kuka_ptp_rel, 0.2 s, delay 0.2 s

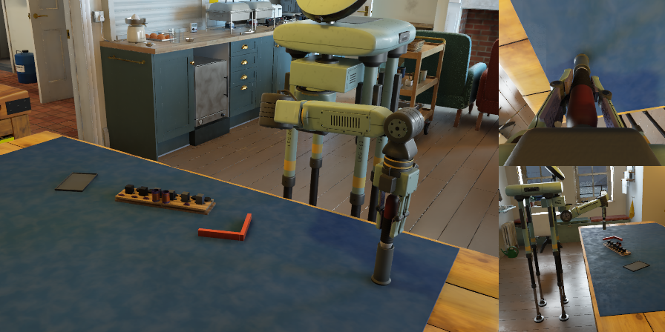R joints -2 106 -87 81 -74 96 -83, 641 396 158, -1 0 -100, -22 -97 1, 30. Torso joints 598. Base. Camera 1690 650 707, -79 -49 -37, -53 85 2

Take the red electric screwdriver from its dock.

PTP_REL {A1 -0.21, A2 0.84, A3 0.65, A4 -0.54, A5 0.65, A6 0.86, A7 -0.04}
GRIP(0.0)
